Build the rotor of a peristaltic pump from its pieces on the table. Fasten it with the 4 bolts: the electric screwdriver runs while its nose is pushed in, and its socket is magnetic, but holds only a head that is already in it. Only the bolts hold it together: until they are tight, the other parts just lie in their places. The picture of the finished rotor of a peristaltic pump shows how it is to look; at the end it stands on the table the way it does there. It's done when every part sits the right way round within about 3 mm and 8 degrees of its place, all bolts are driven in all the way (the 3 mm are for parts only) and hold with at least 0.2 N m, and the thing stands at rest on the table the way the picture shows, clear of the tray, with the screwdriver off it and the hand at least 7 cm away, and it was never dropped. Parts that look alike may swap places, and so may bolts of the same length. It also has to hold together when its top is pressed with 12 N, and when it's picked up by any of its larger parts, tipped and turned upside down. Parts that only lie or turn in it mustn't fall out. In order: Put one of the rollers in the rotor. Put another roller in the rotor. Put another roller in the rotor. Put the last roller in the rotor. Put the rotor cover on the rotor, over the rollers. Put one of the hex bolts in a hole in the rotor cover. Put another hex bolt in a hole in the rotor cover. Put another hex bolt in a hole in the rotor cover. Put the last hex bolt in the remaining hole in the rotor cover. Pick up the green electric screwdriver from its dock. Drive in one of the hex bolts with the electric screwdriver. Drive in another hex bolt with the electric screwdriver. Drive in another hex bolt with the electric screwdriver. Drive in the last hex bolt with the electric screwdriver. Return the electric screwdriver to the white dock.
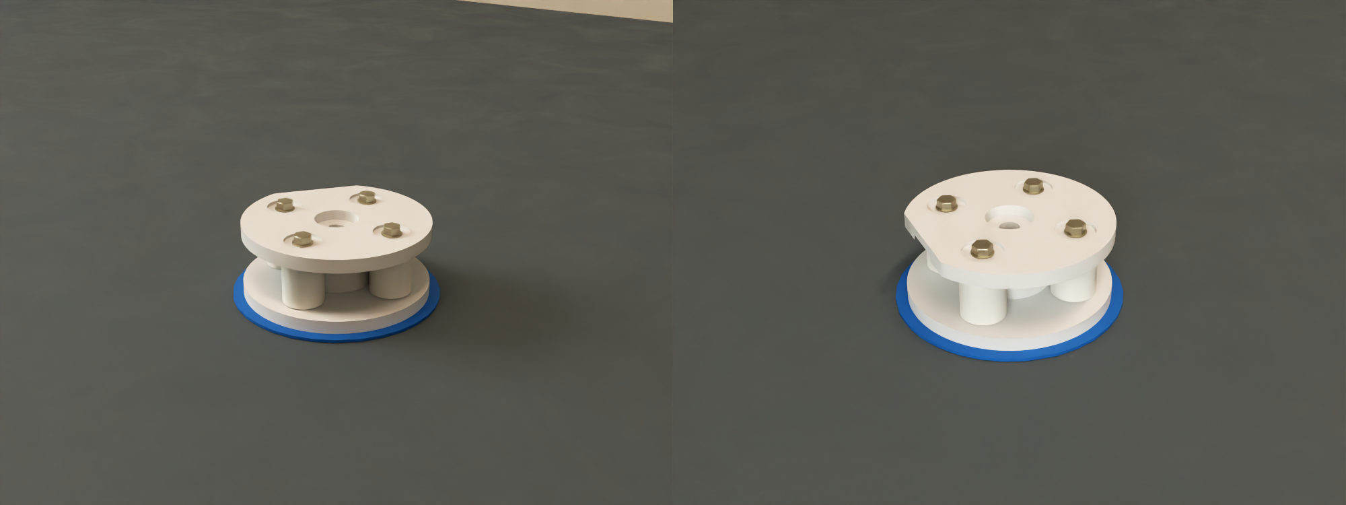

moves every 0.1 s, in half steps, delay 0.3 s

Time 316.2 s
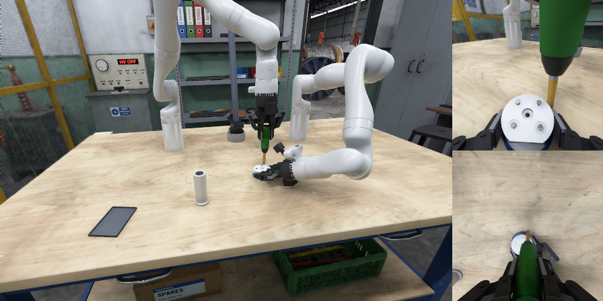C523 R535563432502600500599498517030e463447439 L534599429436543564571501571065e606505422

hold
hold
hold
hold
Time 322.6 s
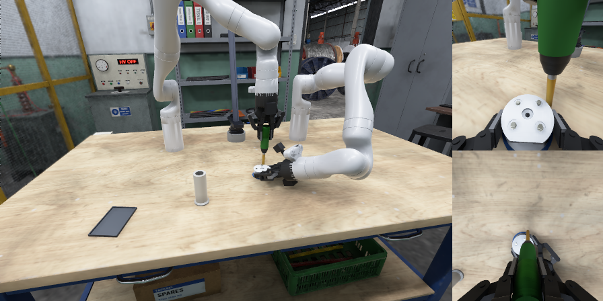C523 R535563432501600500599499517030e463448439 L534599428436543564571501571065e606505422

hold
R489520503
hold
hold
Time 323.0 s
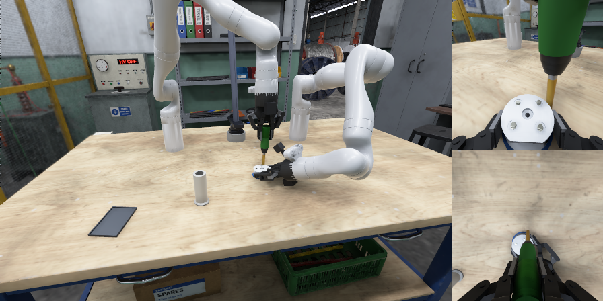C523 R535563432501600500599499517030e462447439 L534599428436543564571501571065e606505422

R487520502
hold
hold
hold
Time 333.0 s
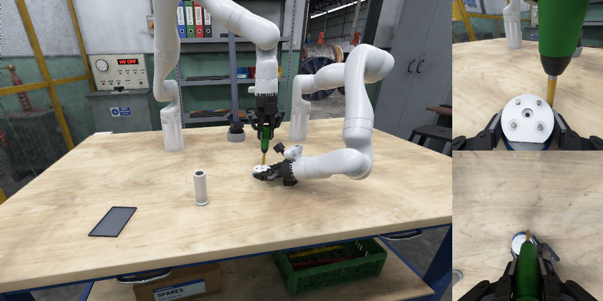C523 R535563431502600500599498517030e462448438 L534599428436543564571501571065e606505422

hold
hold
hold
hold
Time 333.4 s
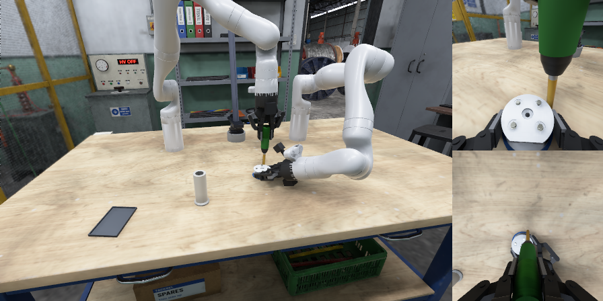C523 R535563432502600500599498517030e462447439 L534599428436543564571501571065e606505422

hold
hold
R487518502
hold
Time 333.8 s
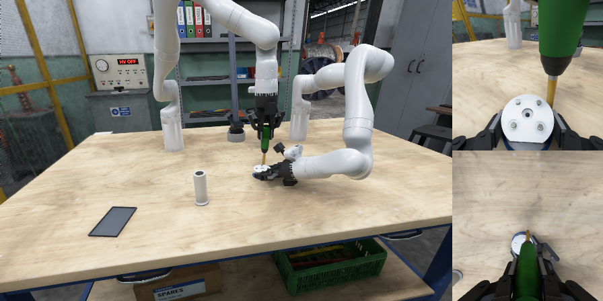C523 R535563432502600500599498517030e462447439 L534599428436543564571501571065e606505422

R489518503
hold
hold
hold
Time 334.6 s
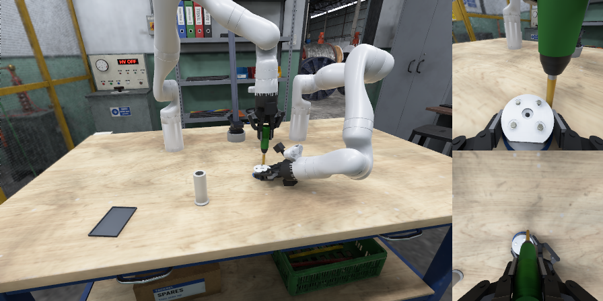C523 R535563432501600500599499517030e462447439 L534599428436543564571501571065e606505422

hold
hold
hold
hold
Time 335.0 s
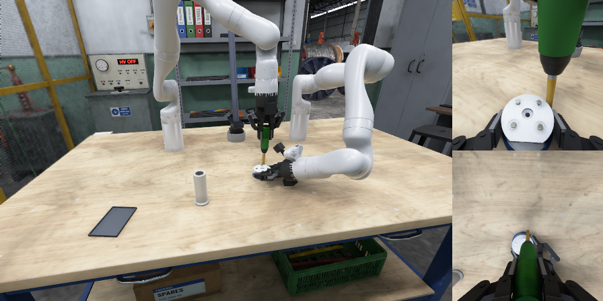C523 R535563432501600500599499517030e462447439 L534599428436543564571501571065e606505422

hold
hold
hold
hold
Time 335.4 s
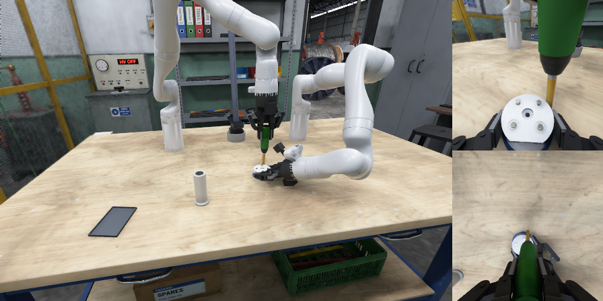C523 R535563432501600500599499517030e462447439 L534599428436543564571501571065e606505422

hold
hold
hold
R489520503
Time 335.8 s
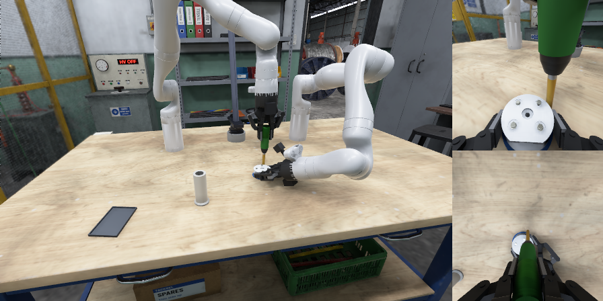C523 R535563432501600500599499517030e462447439 L534599428436543564571501571065e606505422

hold
hold
hold
hold
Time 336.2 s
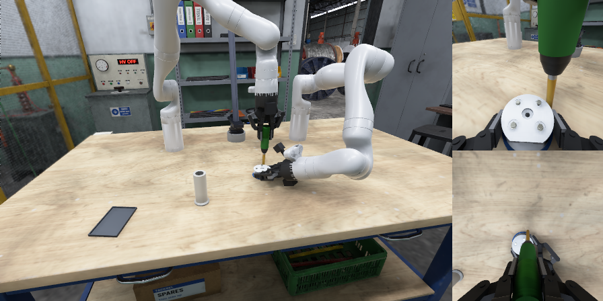C523 R535563432502600500599498517030e462447439 L534599428436543564571501571065e606505422

hold
R489518503
hold
hold
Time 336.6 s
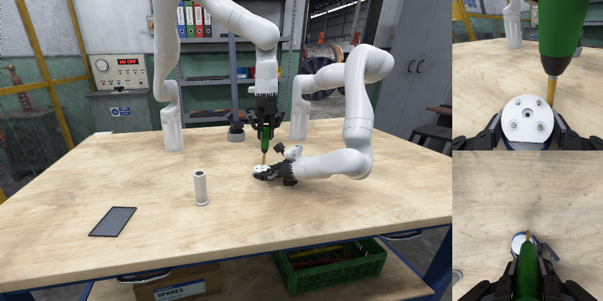C523 R535563432502600500599498517030e462447439 L534599428436543564571501571065e606505422

hold
hold
hold
hold
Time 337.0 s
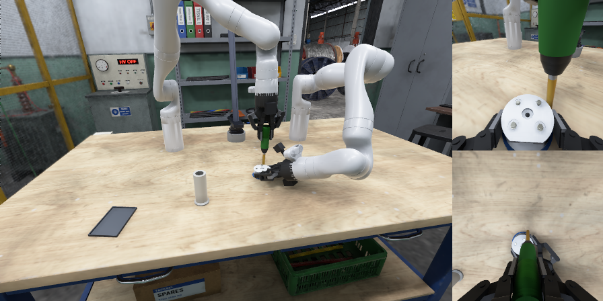C523 R535563432501600500599499517030e462448439 L534599428436543564571501571065e606505422

hold
hold
hold
R489520503
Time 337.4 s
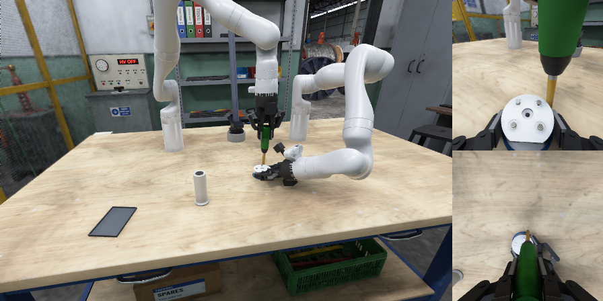C523 R535563432501600500599499517030e462448439 L534599428436543564571501571065e606505422

hold
R487518502
hold
hold
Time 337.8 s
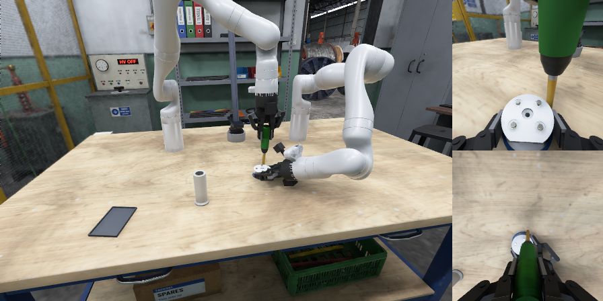C523 R535563432502600500599498517030e462448439 L534599428436543564571501571065e606505422

hold
hold
hold
hold
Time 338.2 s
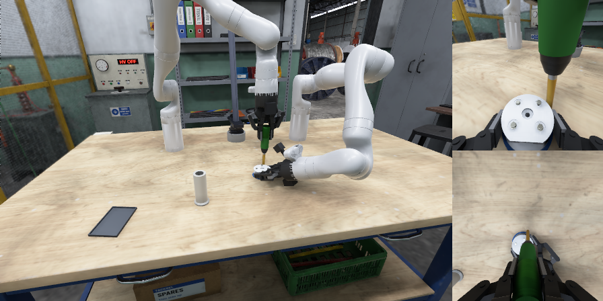C523 R535563432501600500599499517030e462447439 L534599428436543564571501571065e606505422

hold
hold
L501502498
R489520503
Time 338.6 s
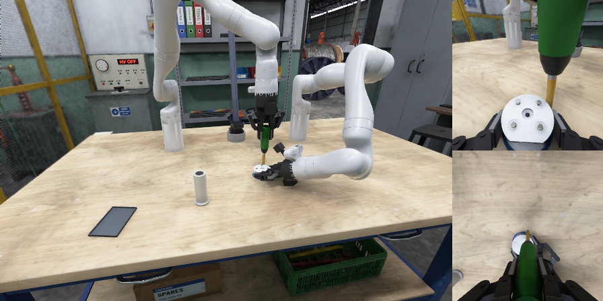C523 R535563432502600500599499517030e462448438 L534599428436543564571501571065e606505422

hold
R489518503
hold
R489518503
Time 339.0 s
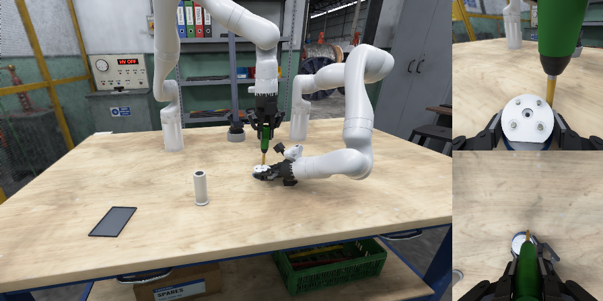C523 R535563432502600500599498517030e462448439 L534599428436543564571501571065e606505422

hold
hold
hold
hold
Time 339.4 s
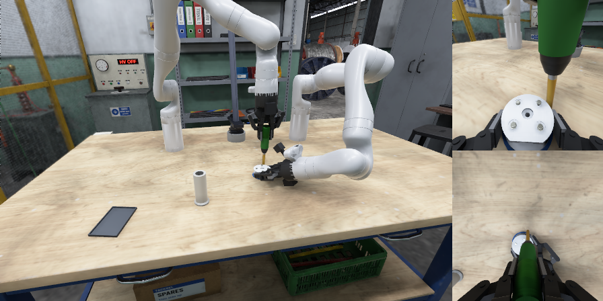C523 R535563432501600500599499517030e462448438 L534599428436543564571501571065e606505422

R487516500
R490516499
R492516500
R493514502
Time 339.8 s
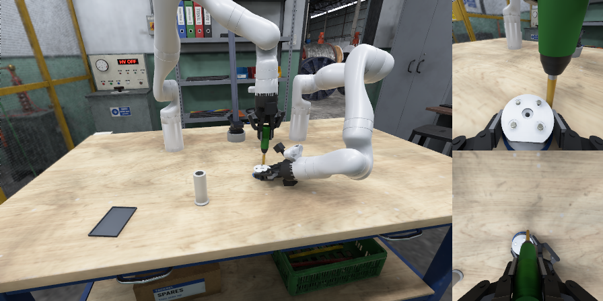C523 R535563432501600500599499517030e462448439 L534599428436543564571501571065e606505422

R493514504
R492514506
R489514507
R486514506
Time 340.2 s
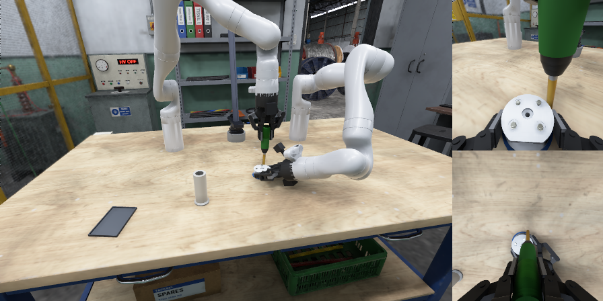C523 R535563431501600500599499517030e463448438 L534599428436543564571501571065e606505422

R486514506
R484514504
R485512500
R487512496
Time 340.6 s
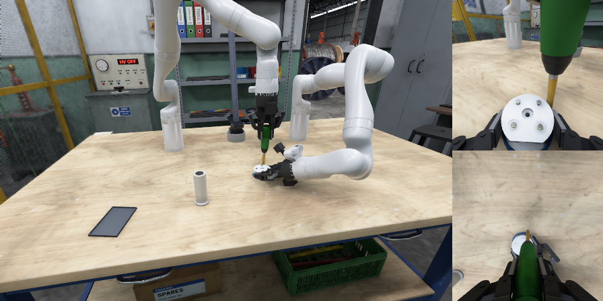C523 R535563432501600500599499517030e463447439 L534599428436543564571501571065e606505422

R490514497
R493514496
R495512496
R495512496
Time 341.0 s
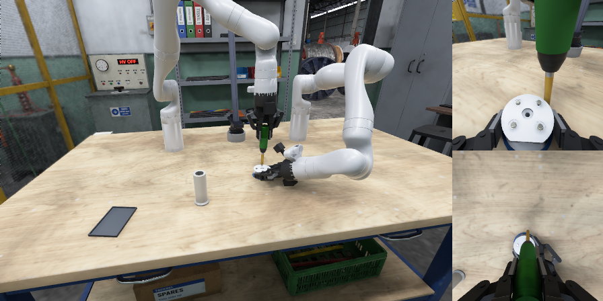C523 R534563432500600500599500517030e462447439 L534599428436543564571501570065e606505422

R494512498
R495514503
hold
R490512505
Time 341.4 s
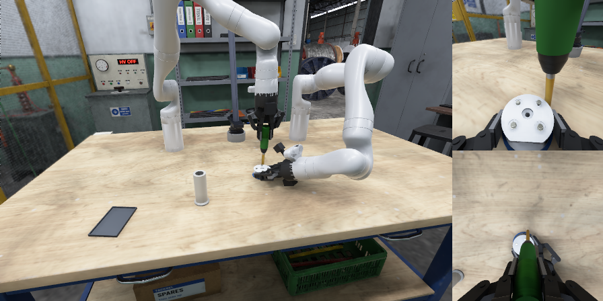C523 R534563431501600501599499517030e462448438 L534599428436543564571501570065e606505422

R487512502
hold
hold
R491514502
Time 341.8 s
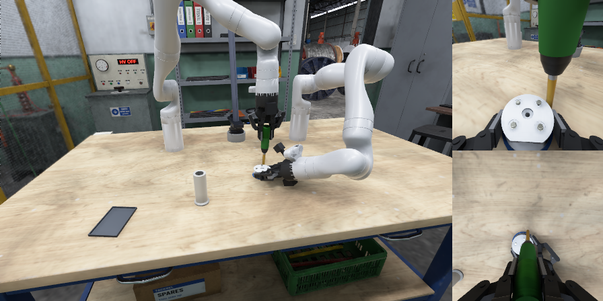C523 R535563432501600500599499517030e463448438 L534599428436543564571501570065e606505422

hold
hold
hold
hold
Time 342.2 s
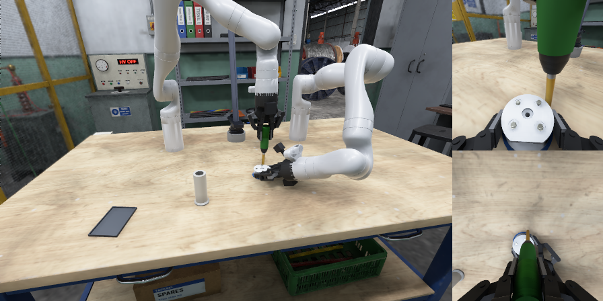C523 R534563432501600500599499517030e463448439 L534599428436543564571501570065e606505422

hold
R491516503
hold
hold
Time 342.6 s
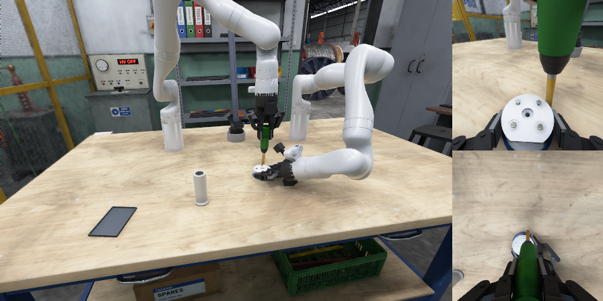C523 R534563432501600500599499517030e463448438 L534599428436543564571501570065e606505422

R489518501
hold
hold
hold
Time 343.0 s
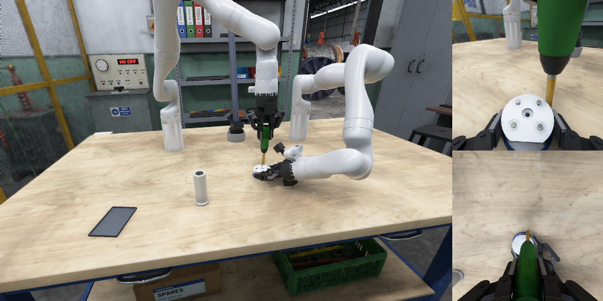C523 R534563432501600500599499517030e462448439 L534599428436543564571501570065e606505422

hold
hold
hold
hold
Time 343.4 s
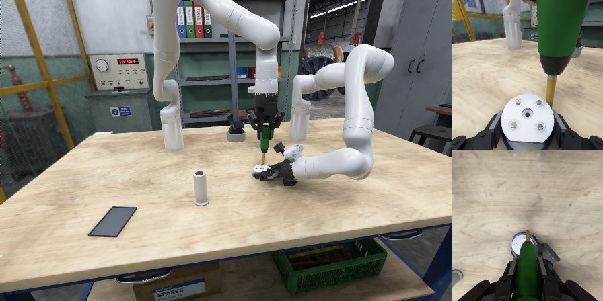C523 R535563431502600500599498517030e462448438 L534599428436543564571501570065e606505422

hold
hold
R489516503
hold
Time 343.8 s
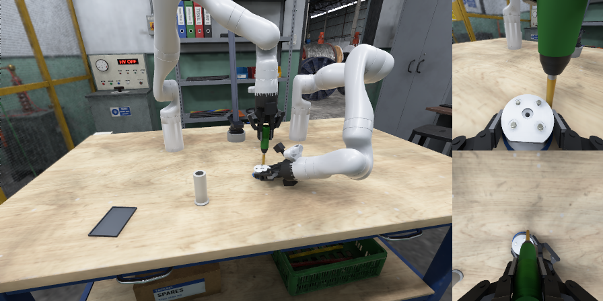C523 R535563432501600500599499517030e462448438 L534599428436543564571501570065e606505422

hold
hold
hold
hold
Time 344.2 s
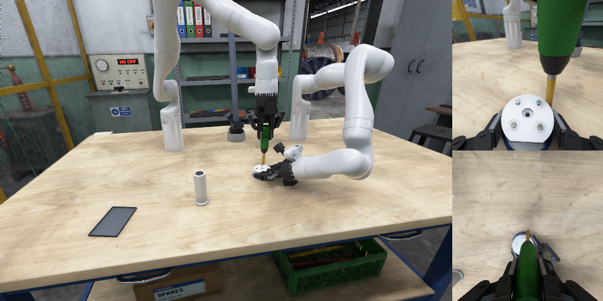C523 R535563432501600500599499517030e463448439 L534599428436543564571501570065e606505422

hold
hold
hold
hold
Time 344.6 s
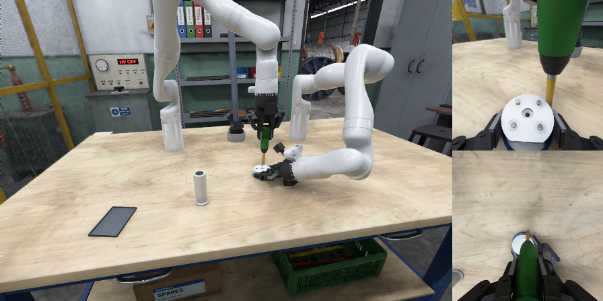C523 R535563432501600500599499517030e463448439 L534599428436543564571501570065e606505422

hold
hold
hold
hold
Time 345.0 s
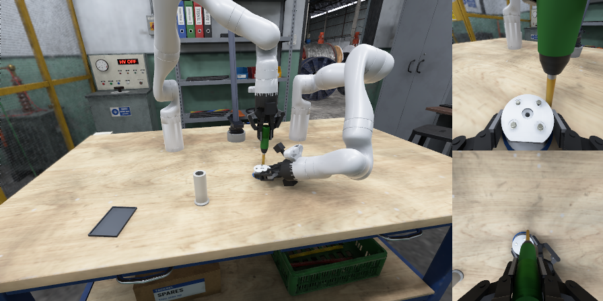C523 R535563432501600500599499517030e462448439 L534599428436543564571501570065e606505422

hold
hold
hold
hold
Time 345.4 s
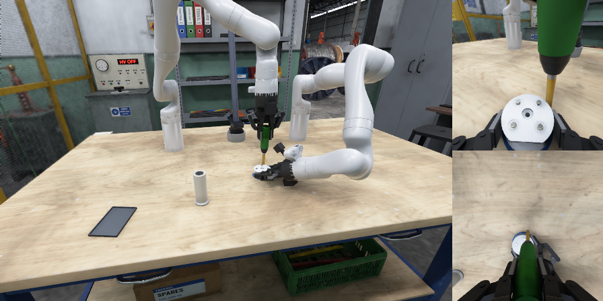C523 R535563432501600500599499517030e462448439 L534599428436543564571501570065e606505422

hold
hold
hold
hold
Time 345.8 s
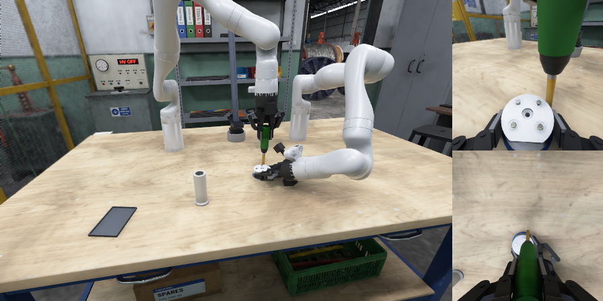C523 R535563432501600500599499517030e462448438 L534599428436543564571501570065e606505422

hold
hold
hold
hold
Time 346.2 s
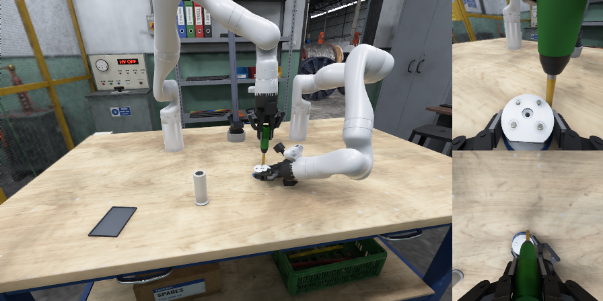C523 R535563432501600500599499517030e462448439 L534599428436543564571501570065e606505422

hold
R489518503
hold
hold
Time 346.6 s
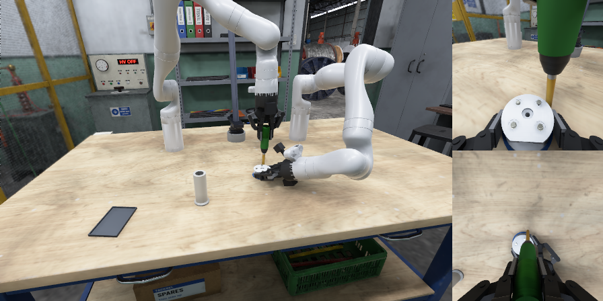C523 R535563432501600500599499517030e462448439 L534599428436543564571501570065e606505422

hold
R489516503
hold
hold
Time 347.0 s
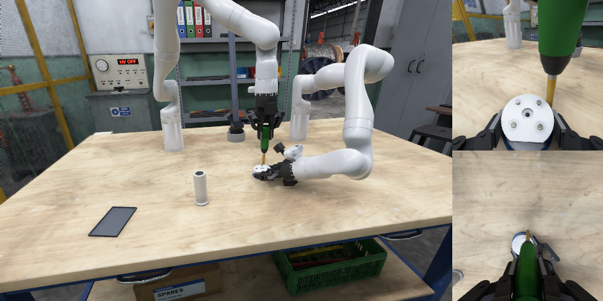C523 R535563432501600500599499517030e462447439 L534599428436543564571501570065e606505422

hold
hold
hold
R491518502
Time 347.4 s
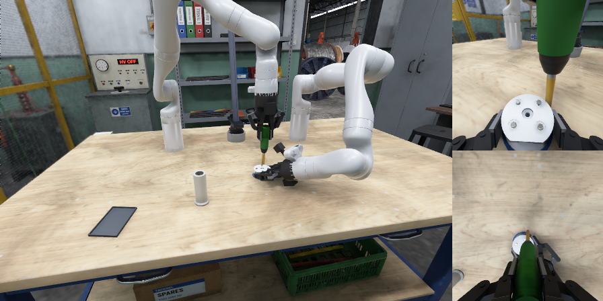C523 R534563432501600500599499517030e462447439 L534599428436543564571501570065e606505422

hold
hold
hold
hold
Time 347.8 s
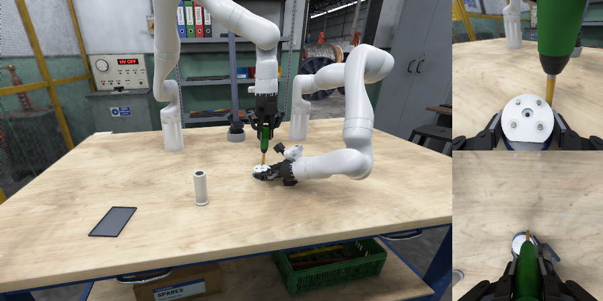C523 R535563432501600500599499517030e462448439 L534599428436543564571501570065e606505422

hold
hold
hold
hold
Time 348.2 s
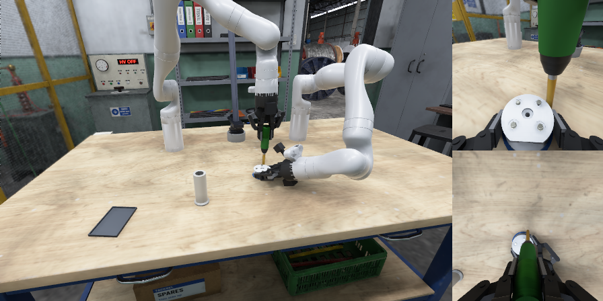C523 R535563432501600500599499517030e462448439 L534599428436543564571501570065e606505422

hold
hold
hold
hold
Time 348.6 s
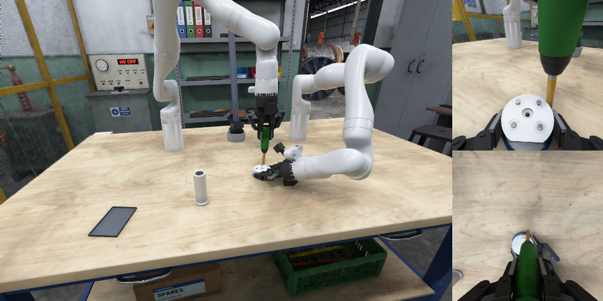C523 R535563431501600500599499517030e462448439 L534599428436543564571501570065e606505422

hold
hold
hold
hold
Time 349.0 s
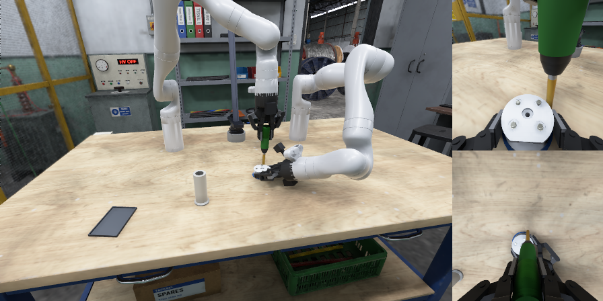C523 R535563432501600500599499517030e462448439 L534599428436543564571501570065e606505422

hold
hold
hold
hold
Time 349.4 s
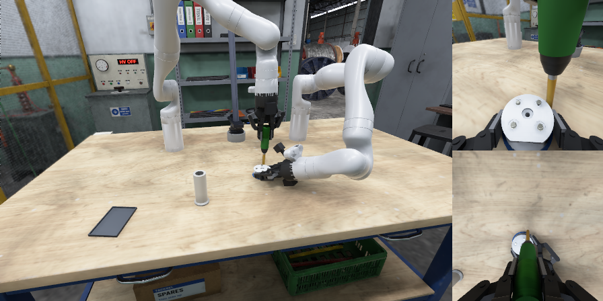C523 R535563432501600500599499517030e462448439 L534599428436543564571501570065e606505422

hold
R489516501
R490516499
R492516500
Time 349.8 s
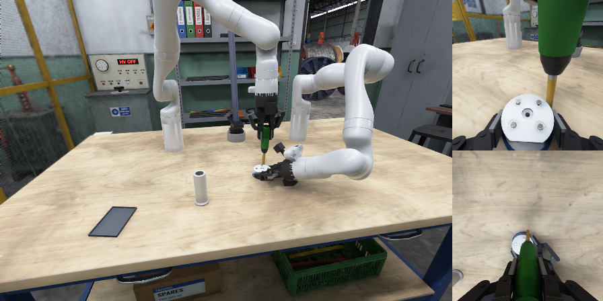C523 R535563431501600500599499517030e462448439 L534599428436543564571501570065e606505422

R493514502
R492514506
R490516505
R488516507
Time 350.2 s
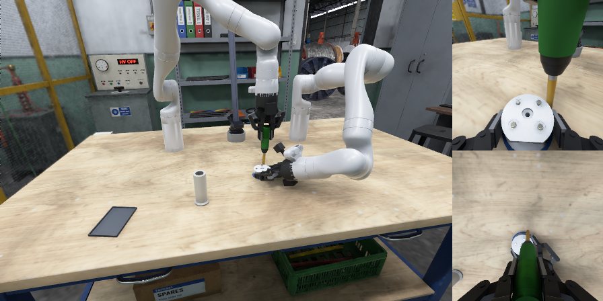C523 R535563431501600500599499517030e463448438 L534599428436543564571501570065e606505422

R486514506
R484514506
R485516502
R485514500
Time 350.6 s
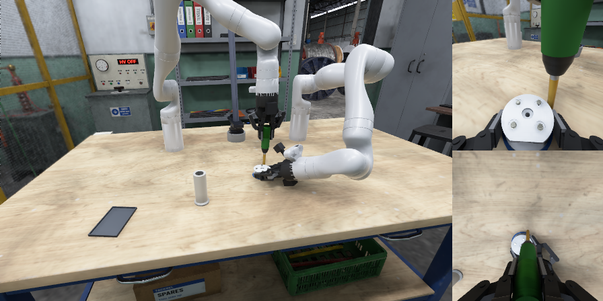C523 R535563432501600500599499517030e463448439 L534599428436543564571501570065e606505422

R486514498
R490514497
R493514496
R495514496
